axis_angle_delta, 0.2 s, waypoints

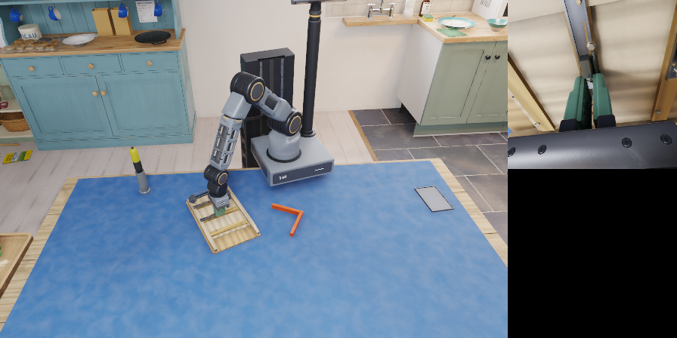R 257 -350 37, 0 -2 -100, -98 -18 0, 6. Base. Camera 1340 -518 1085, -76 22 -61, 30 95 -3

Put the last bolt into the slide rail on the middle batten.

position: 0.0 0.1 0.4; rotation: 0.54 0.56 -0.63 0.2; gripper: 1.3
